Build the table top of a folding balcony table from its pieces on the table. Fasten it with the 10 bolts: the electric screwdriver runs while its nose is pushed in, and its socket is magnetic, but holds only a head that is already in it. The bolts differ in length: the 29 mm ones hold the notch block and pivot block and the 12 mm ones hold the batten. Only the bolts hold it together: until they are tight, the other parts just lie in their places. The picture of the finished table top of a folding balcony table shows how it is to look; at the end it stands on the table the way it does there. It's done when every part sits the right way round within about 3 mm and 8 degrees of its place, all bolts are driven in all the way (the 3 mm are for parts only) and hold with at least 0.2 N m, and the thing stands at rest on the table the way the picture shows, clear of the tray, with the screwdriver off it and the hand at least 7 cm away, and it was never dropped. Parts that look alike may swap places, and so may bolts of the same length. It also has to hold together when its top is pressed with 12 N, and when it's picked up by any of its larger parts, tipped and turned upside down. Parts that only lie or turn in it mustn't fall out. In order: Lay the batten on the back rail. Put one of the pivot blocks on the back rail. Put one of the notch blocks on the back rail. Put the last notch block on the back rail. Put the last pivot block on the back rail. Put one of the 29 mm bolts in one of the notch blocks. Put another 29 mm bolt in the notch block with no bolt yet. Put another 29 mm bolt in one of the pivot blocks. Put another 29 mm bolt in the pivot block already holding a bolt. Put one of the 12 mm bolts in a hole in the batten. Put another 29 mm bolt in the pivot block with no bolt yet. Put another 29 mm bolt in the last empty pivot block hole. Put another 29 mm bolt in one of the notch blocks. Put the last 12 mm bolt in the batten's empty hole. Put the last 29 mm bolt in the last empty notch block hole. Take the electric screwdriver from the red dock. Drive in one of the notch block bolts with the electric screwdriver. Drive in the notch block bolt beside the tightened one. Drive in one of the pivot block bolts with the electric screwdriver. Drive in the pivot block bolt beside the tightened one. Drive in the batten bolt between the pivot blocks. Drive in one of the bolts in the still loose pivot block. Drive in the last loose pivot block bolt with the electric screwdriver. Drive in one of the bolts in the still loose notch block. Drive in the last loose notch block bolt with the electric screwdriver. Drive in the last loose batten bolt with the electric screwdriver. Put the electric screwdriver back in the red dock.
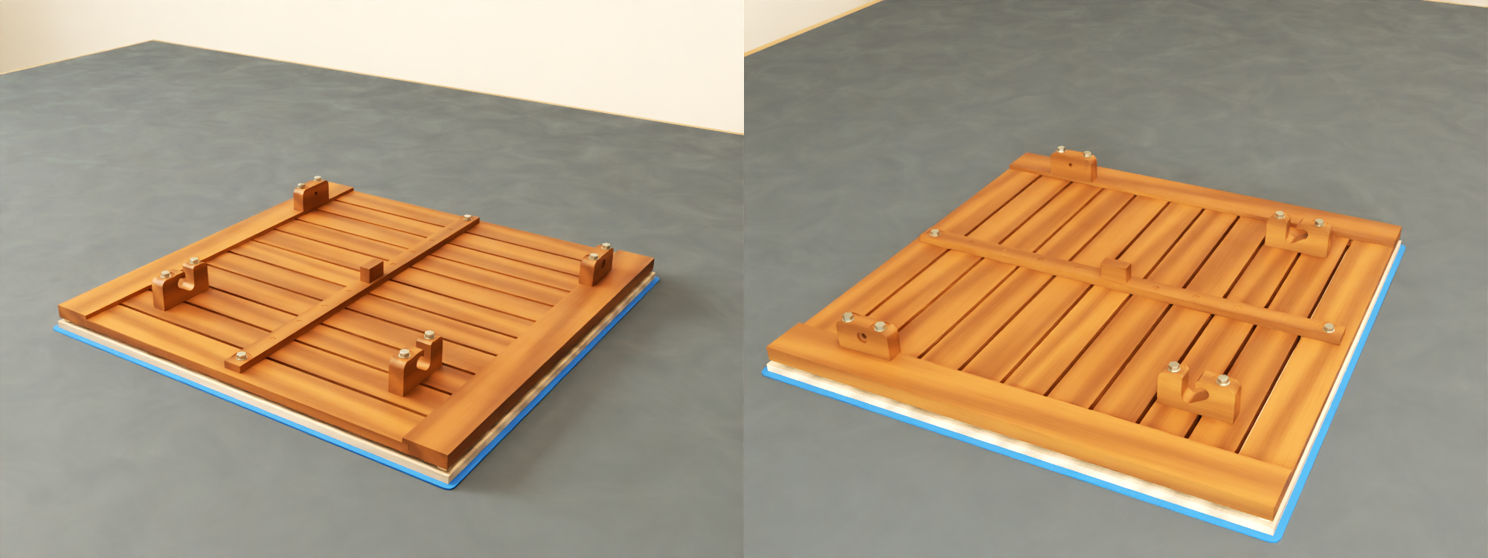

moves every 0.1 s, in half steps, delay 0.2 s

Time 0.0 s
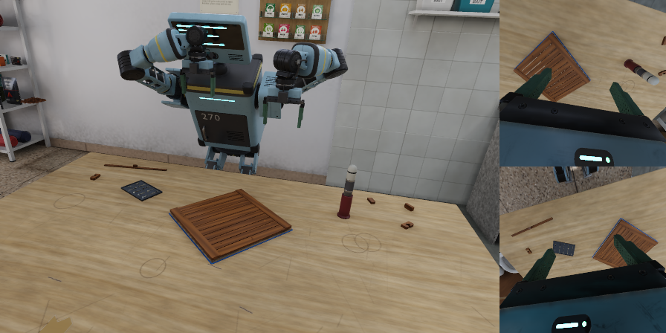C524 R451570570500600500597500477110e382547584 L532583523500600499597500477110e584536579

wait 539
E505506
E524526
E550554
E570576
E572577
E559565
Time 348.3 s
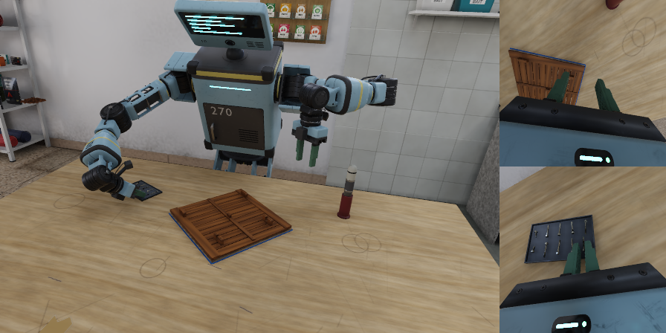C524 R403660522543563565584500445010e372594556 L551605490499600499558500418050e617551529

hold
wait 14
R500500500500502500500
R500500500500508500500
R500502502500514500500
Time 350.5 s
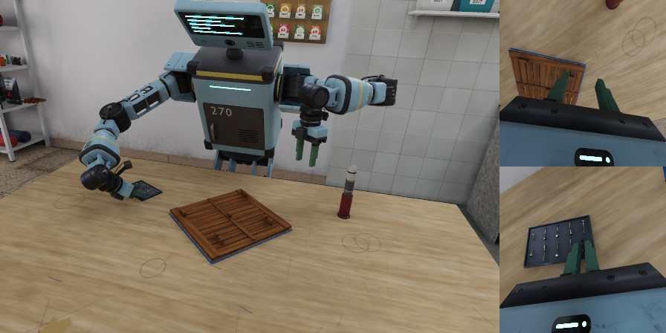C524 R403660522547563562580500440010e371595558 L551605490499600499558500418050e617551529

hold
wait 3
R500502500500500500490
hold
hold
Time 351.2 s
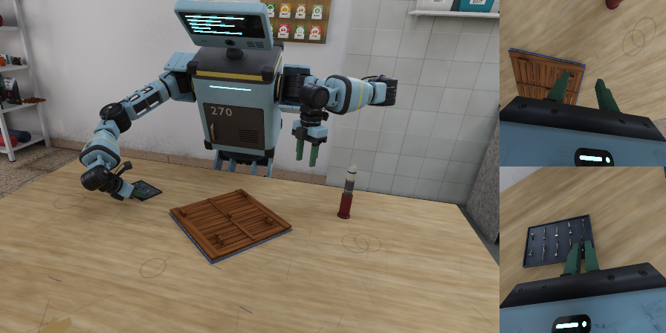C524 R403660522547563562580500440010e371595558 L551605490499600499558500418050e617551529

hold
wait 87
R500494502
R500480502
R515472494493498498500
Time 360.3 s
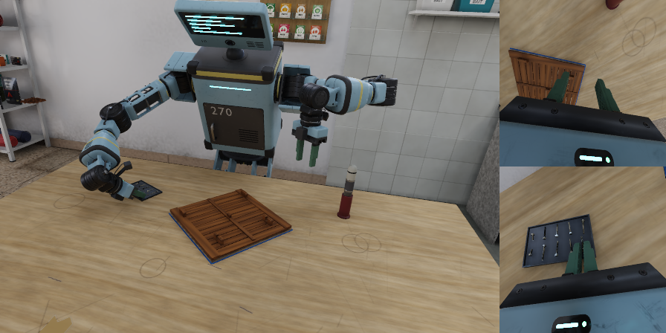C524 R403660522547563562580500440006e371595558 L551605490499600499558500418050e617552529

R536472489482496494500
R557478481475492492500
R571486478471490491500
R579492478468490489500
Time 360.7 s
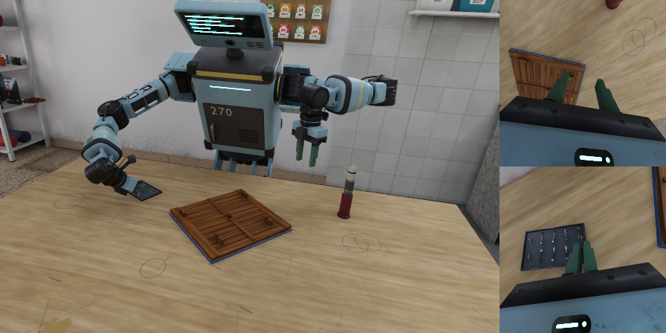C524 R410655520547568556582491443006e368592560 L551605490499600499558500418050e617551529

R580494480467490490500
R579494478467490490500
R576494475467488490500e510500489
R576494473467488492500
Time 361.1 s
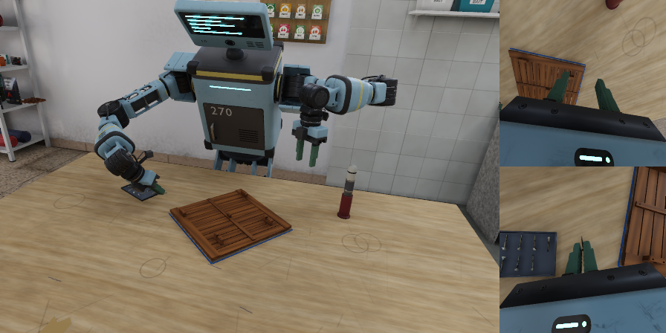C524 R428653515548577543585472455006e369593560 L551605490499600499558500418050e617551529

R576490473467488494500
R574490473468486496500
R572492476466486496500
R575494477467486498500
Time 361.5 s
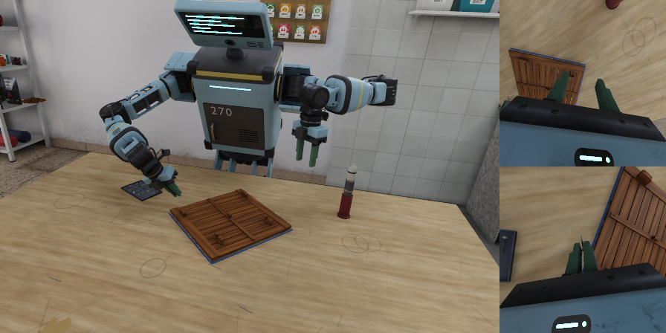C524 R444651509548583528587459472006e373594556 L551605490499600499558500418050e617551529

R577494479468486498500
R577494477467486500500
R574494475467486500500
R574492475468484502500
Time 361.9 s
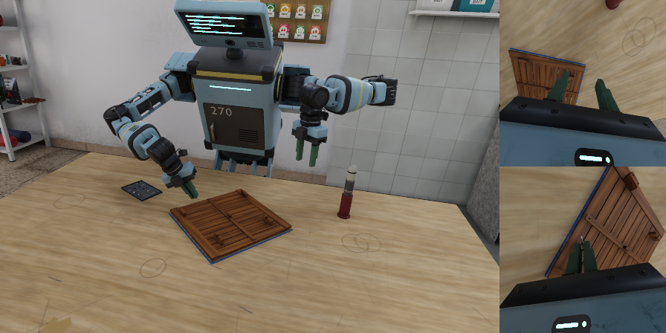C524 R461650504547588512588454493006e379595550 L551605490499600499558500418050e617551529

R575494477468484504500
R575494477468486504500
R571492478468486504500
R569490479468484506500
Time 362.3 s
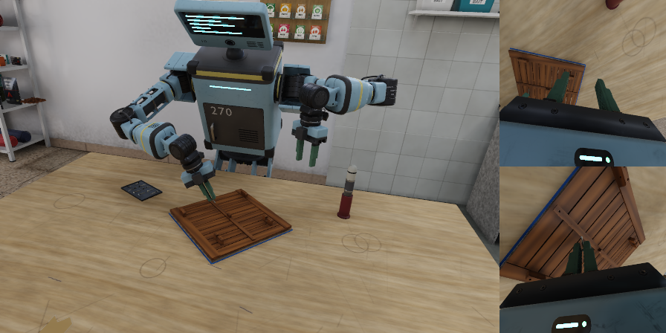C524 R475649499545589498589456512006e386595545 L551605490499600499558500418050e617551529

R571490478469484508500
R574490475469484510500
R574490475469484510500
R572490474468486512500
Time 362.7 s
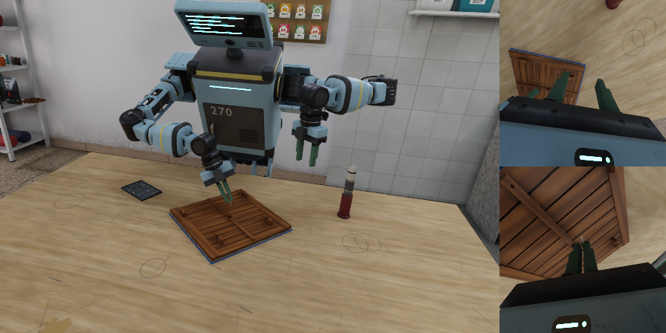C524 R493647493541589480588468535006e400594537 L551605490499600499558500418050e617551529

R570490474468486512500
R570492476470486512500
R571492478472486513500
R562498482476488512500
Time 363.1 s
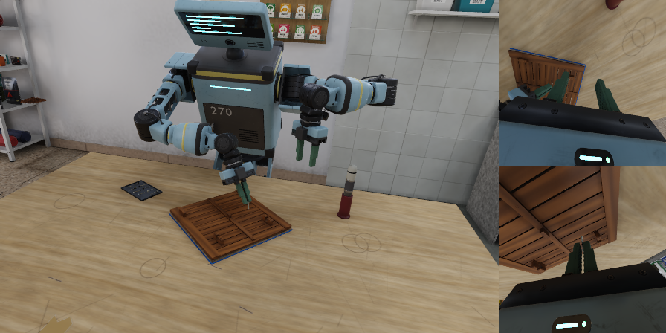C524 R507645488537586465586483549006e412592533 L551605490499600499558500418050e617551529

R548504488482492509500
R529512493488494503500
R512516497
R502514500
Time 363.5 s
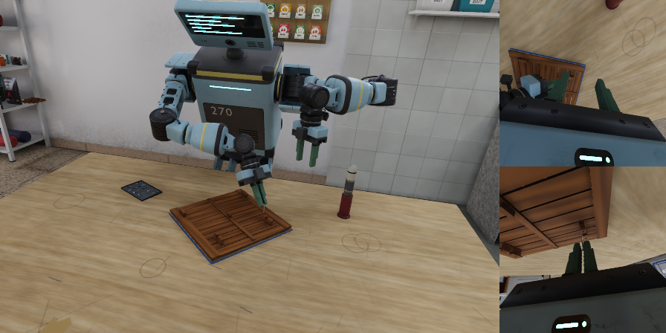C524 R519645485533583455582498557006e426590531 L551605490499600499558500418050e617551529

R500506502500500500500
hold
hold
hold
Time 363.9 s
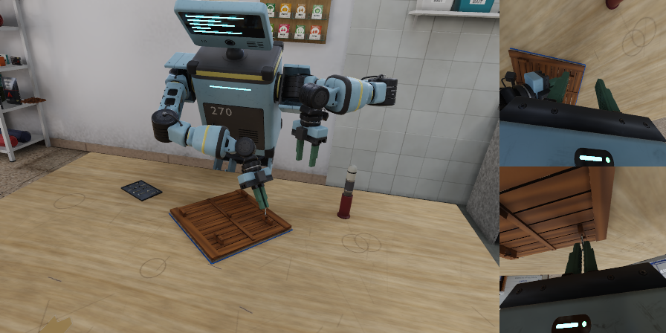C524 R520647485534582454582499558006e428591531 L551605490499600499558500418050e617551529

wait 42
R499502502
hold
R500504502
hold
R500502500
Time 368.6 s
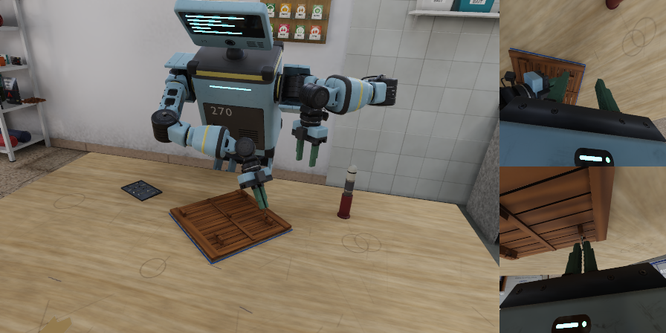C524 R520647485534582454582499558006e427592531 L551605490499600499558500418050e617551529

R500502500
hold
R500502502
hold
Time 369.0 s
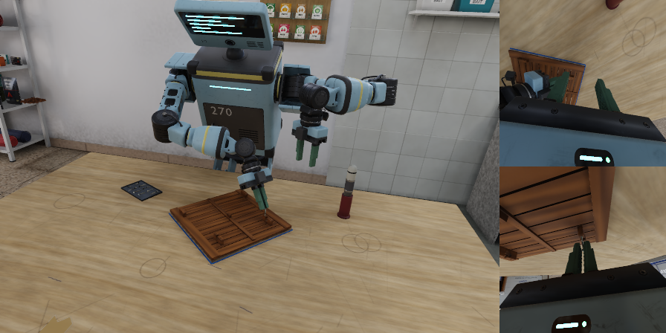C524 R520648485534582454582499558006e427592531 L551605490499600499558500418050e617551529

R500502500
R500502498
hold
R500502500
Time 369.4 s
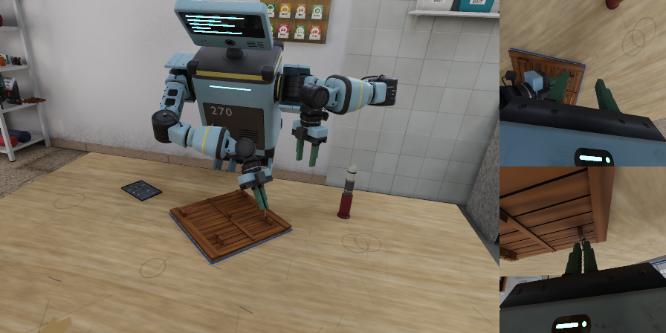C524 R520648485534582454582499558006e427592531 L551605490499600499558500418050e617551529

R500504500
R498508500
R498510500
R500510498
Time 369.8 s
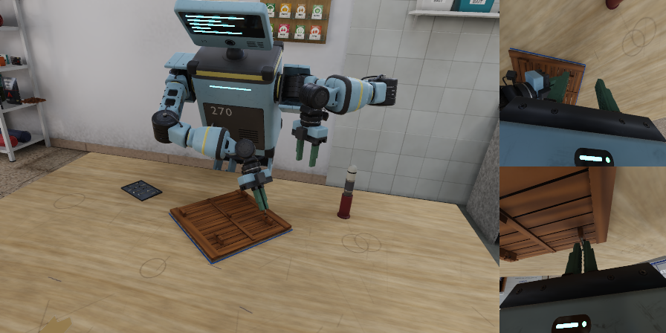C524 R520649485534582454582499558006e428592531 L551605490499600499558500418050e617551529

R500510498
R502510500
R502508500
R500506500
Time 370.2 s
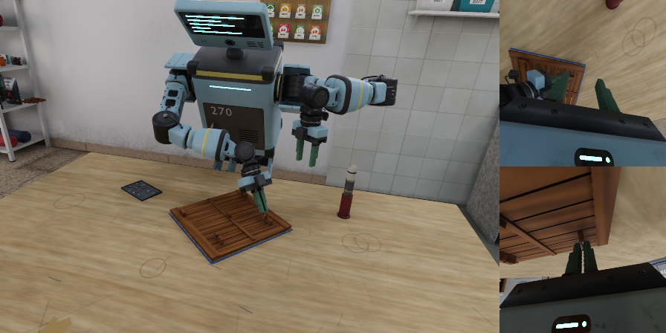C524 R519651485534582454582499558006e428593532 L551605490499600499558500418050e617551529

R500506500
hold
R500502502
R500504500
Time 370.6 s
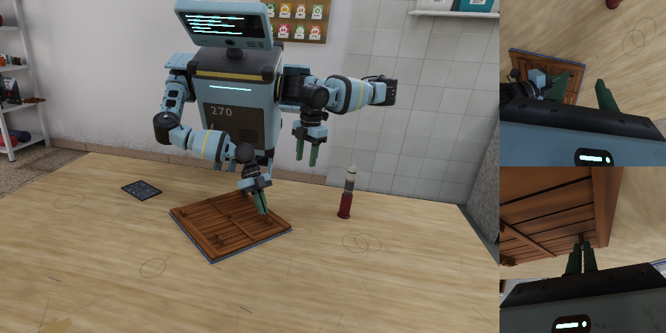C524 R520653485534582454582499558006e428594532 L551605490499600499558500418050e617551529

hold
R500502498
R498502500
hold
R500504500
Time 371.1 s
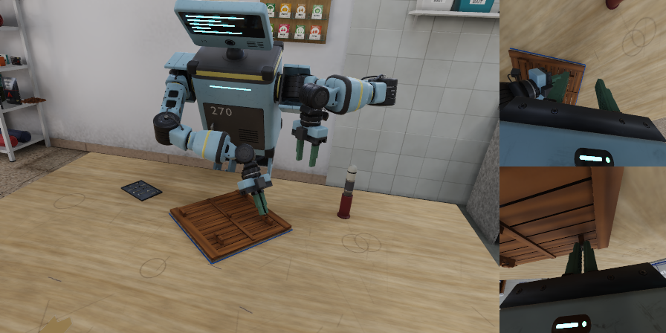C524 R520653485534582454582499558006e428594532 L551605490499600499558500418050e617551529

hold
R500504500
R500500500
hold
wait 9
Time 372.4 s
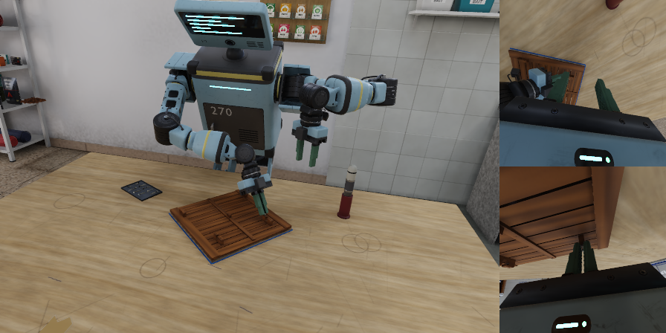C524 R520653485534582454582499558006e428594532 L551605490499600499558500418050e617551529

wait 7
R500500500500500500514
R500500500500500500505
hold
hold
R500500500500500500503
hold
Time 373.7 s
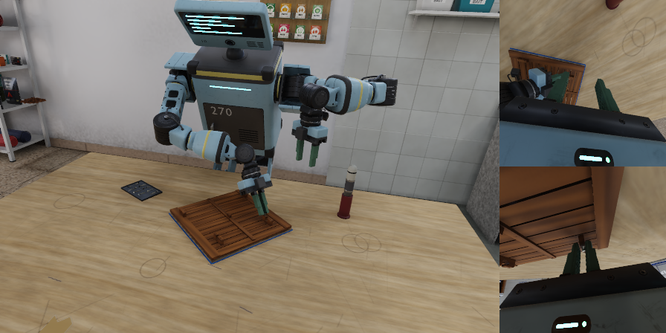C524 R520653485534582454582499558011e428594532 L551605490499600499558500418050e617551529

R500496500
R499486502
R495474505500500500504
R494466508
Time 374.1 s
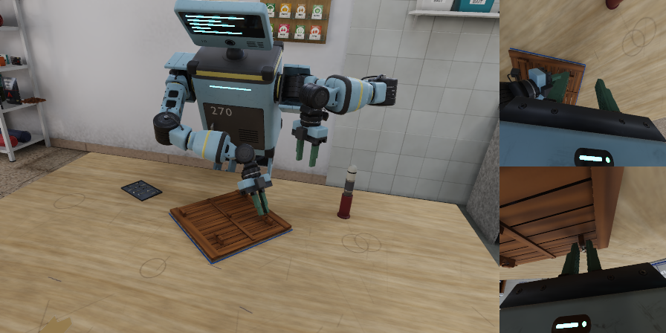C524 R520653485534582454582499558014e428594532 L551605490499600499558500418050e617551529

R495468505500500500510
R499476502
R499488502
hold
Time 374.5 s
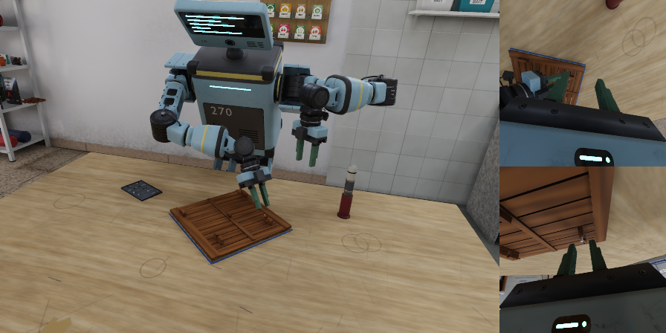C524 R519646486534582454582499558028e426590531 L551605490499600499558500418050e617551529

hold
hold
hold
hold
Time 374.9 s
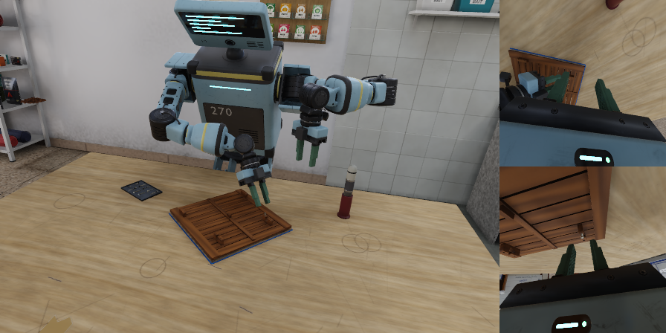C524 R518645487534582454582499558028e426590531 L551605490499600499558500418050e617551529

hold
hold
hold
hold
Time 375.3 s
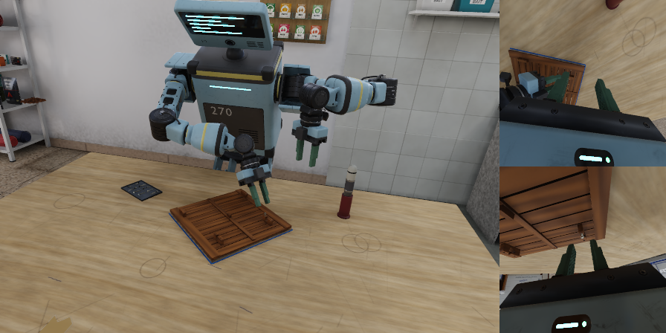C524 R518645486534582454582499558028e426590531 L551605490499600499558500418050e617551529

hold
hold
hold
hold
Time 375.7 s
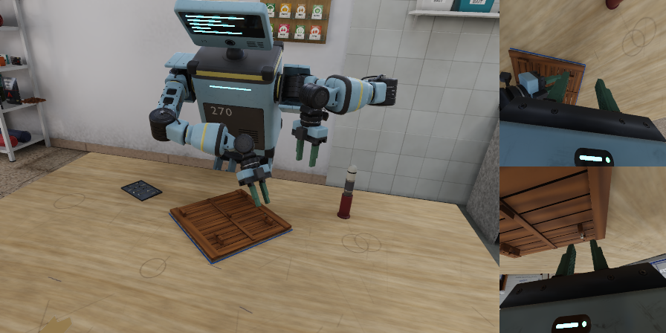C524 R518645486534582454582499558028e426590531 L551605490499600499558500418050e617551529

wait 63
R500498500
R498490500
R493482504502502500500
R470486512511506495500
R444494524520510491500
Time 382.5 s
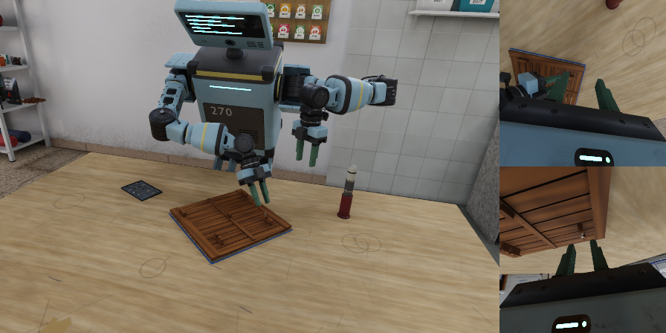C524 R518643487534582454582499558028e425589530 L551605490499600499558500418050e617551529

R429502530526512489500
R426504533530514486500
R424506536530516486500
R424508536530514488500
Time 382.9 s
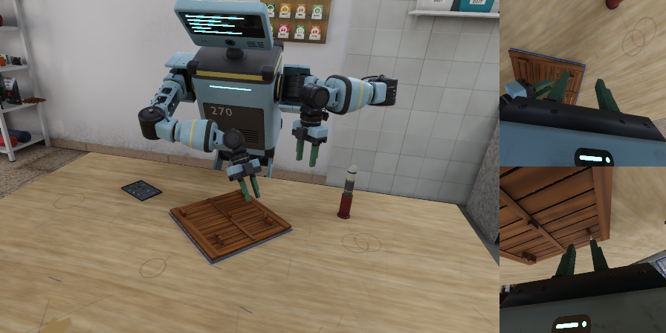C524 R506642492536586464585485550028e409590533 L551605490499600499558500418050e617551529

R424510536530514488500
R426508533531516490500
R426508533531516492500
R424506534533516492500
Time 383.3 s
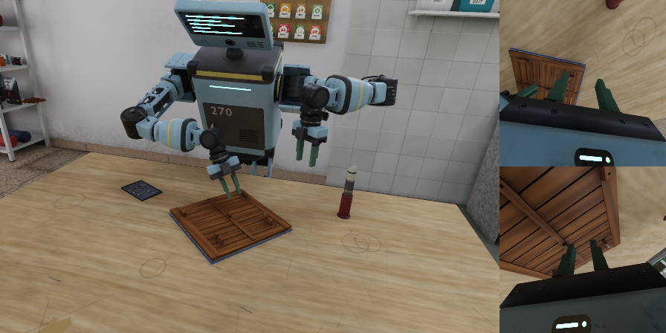C524 R491644499541588477588469536028e396592538 L551605490499600499558500418050e617551529

R421506532533514492500
R421504530532514494500
R422504534532516496500
R421502538532516496500
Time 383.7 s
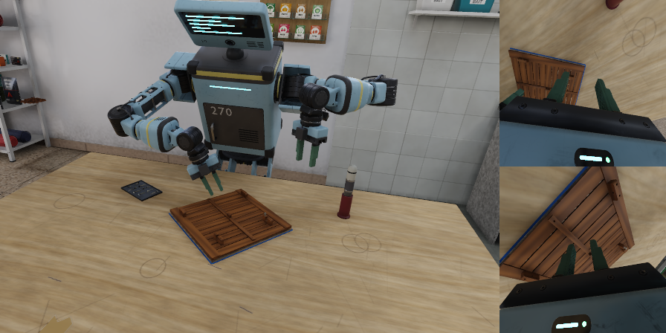C524 R472645507545589496589456514028e379592549 L551605490499600499558500418050e617551529

R419504539532514498500
R419504537533514500500
R418504535533514500500
R420504535533514502500
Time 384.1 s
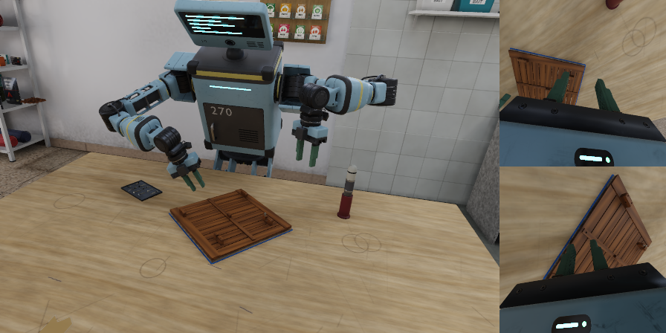C524 R455646515548587511588453492028e368591559 L551605490499600499558500418050e617551529

R420502533532514502500
R420500533532514504500
R421500537532514504500
R421502540533512506500
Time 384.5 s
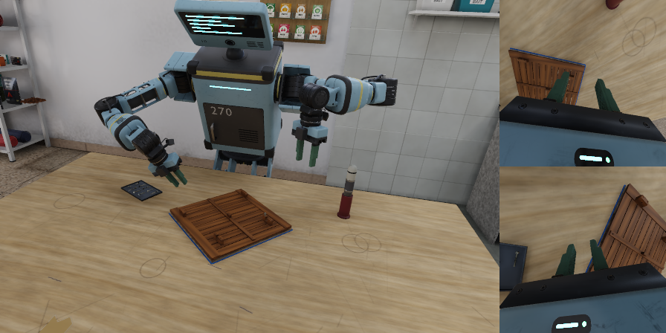C524 R437646523549583527586458472028e361589568 L551605490499600499558500418050e617551529

R419502539535512508500
R418502533535512508500
R421502530533510508500e487486516
R425500531532510511500
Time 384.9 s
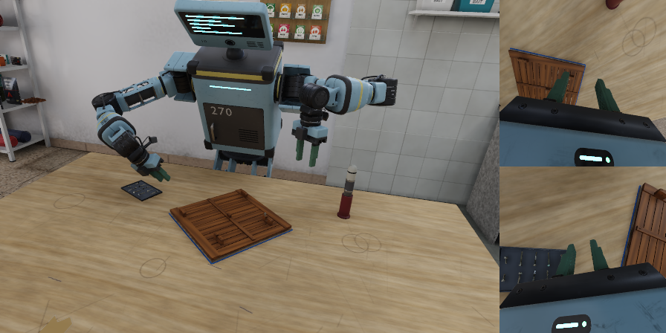C524 R419646531549576542584472454028e356587575 L551605490499600499558500418050e617551529

R425498531532510511500
R425500531529510509500
R437504526525508508500
R453508518520504507500
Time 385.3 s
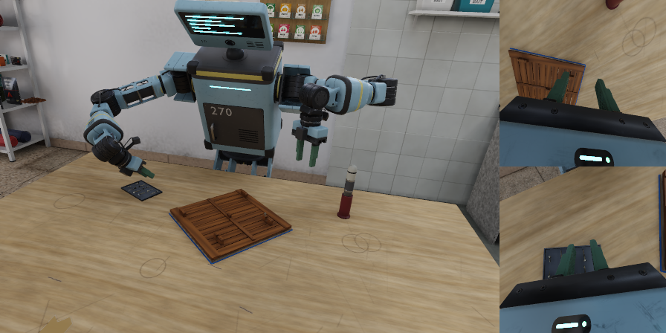C524 R404646537548569554582487444028e355585577 L551605490499600499558500418050e617551529

R473514509512502505500
R490520502
R498514500
R500506500
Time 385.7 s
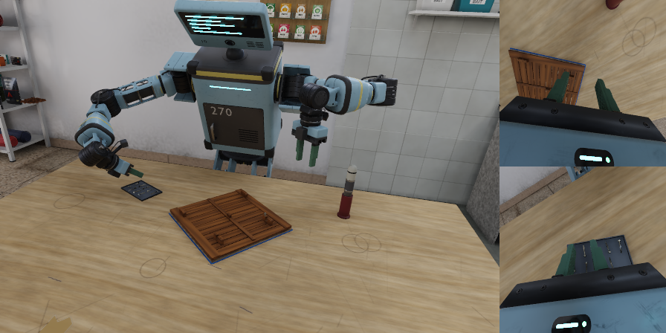C524 R393648542547563562579500439028e354586578 L551605490499600499558500418050e617551529

hold
hold
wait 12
R500502500500500500493
R502512501
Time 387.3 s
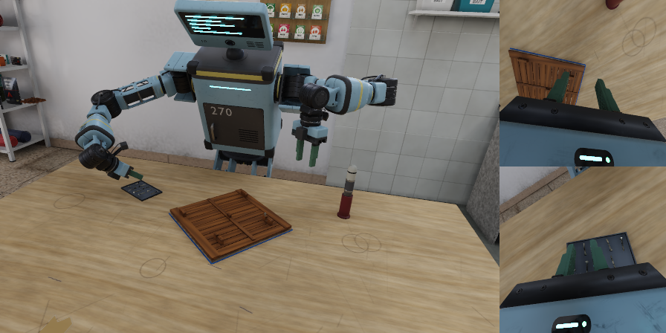C524 R393650542547563562579500439028e355586578 L551605490499600499558500418050e617551529

R503526503500500500488
R500536506
R497540505
R499534502
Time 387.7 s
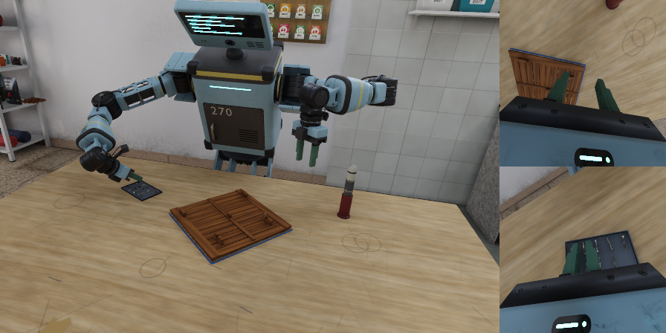C524 R394655542547563562579500439012e356589578 L551605490499600499558500418050e617551529

R500524500
R500514500
R502506500500500500503
hold
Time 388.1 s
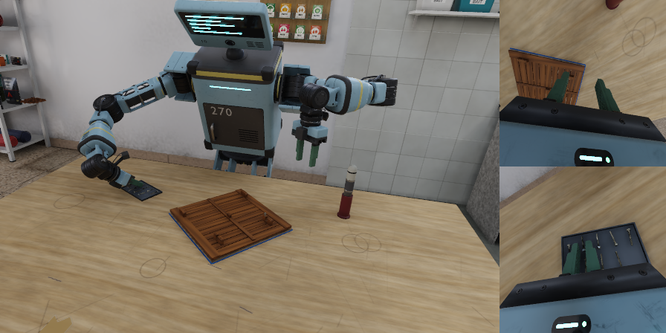C524 R393660543547563562579500439012e357591577 L551605490499600499558500418050e617551529

R500498500500500500486
hold
hold
hold
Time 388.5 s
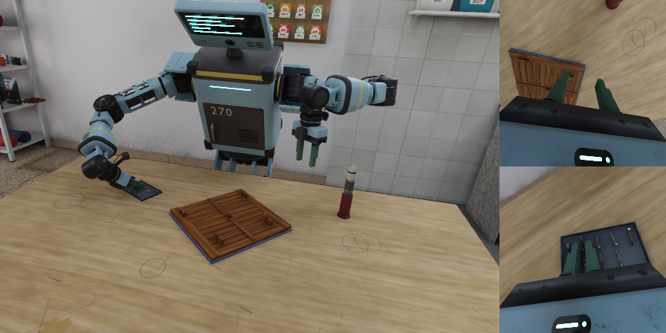C524 R394660543547563562579500439007e357591577 L551605490499600499558500418050e617551529

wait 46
R500494500e497490497
R502482500
R514462488495498503500
R532448471487492507500
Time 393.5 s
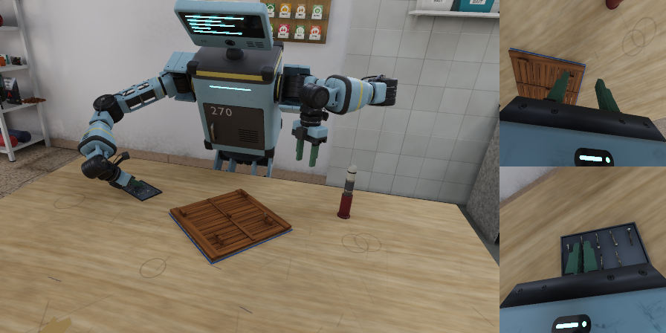C524 R394659543547563562579500439006e356589577 L551605490499600499558500418050e617552529

R545442458481488513500
R553442449477486516500
R558450444475484515500
R563462441473484515500
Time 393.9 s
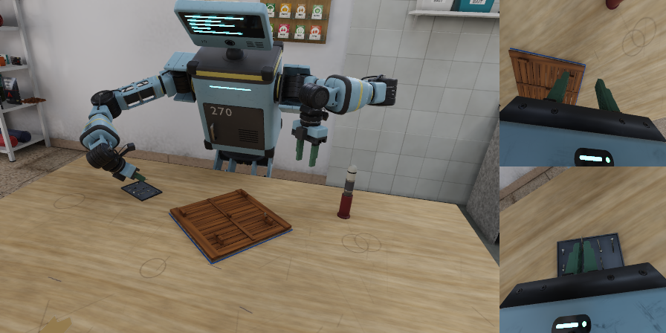C524 R400650537540571558582500443006e356586575 L551605490499600499558500418050e617551529

R567472438471484516500
R567478438470484514500
R567484438470484514500e539482443
R564488434470484514500
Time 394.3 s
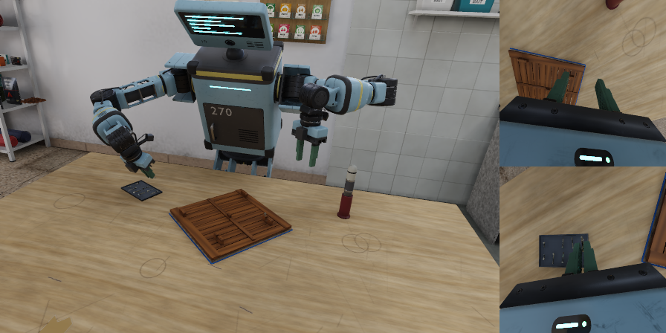C524 R415640523522587544589500455006e363581561 L551605490499600499558500418050e617551529

R560490433468484512500
R556498434468484510500
R558500434469484510500
R563502432469484510500
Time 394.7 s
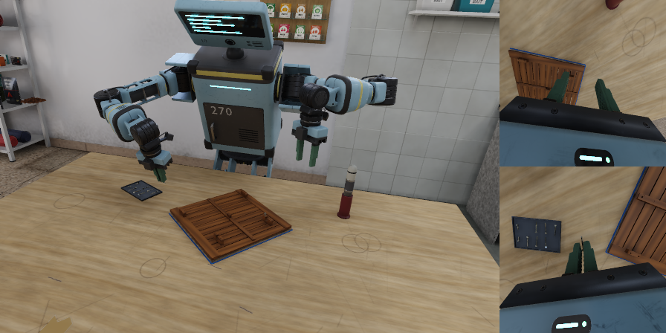C524 R429638508509596525594500467006e372578549 L551605490499600499558500418050e617551529

R565502432467484508500
R564500434467484506500
R562502435466484504500
R564506436466484504500
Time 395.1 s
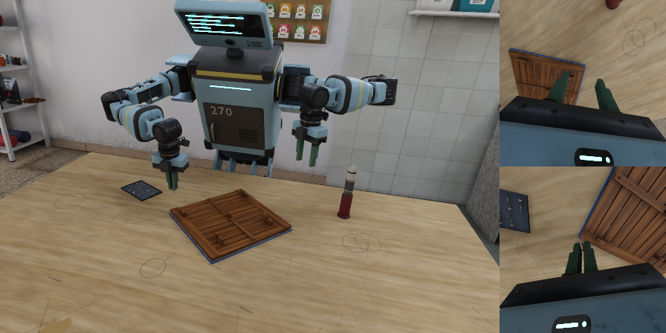C524 R442638493501600502598500479006e384578540 L551605490499600499558500418050e617551529

R567508438466484504500
R569508437468484504500
R571508437468482502500
R571510439465482501500
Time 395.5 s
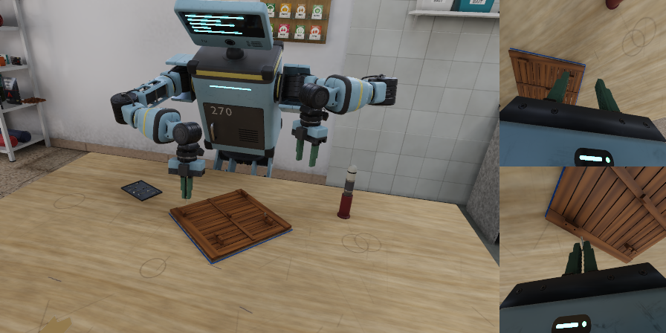C524 R457639479498597478600500491006e396578534 L551605490499600499558500418050e617551529

R570510441467484500500
R565508438468486498500
R554512443473486499500
R543518456479490499500
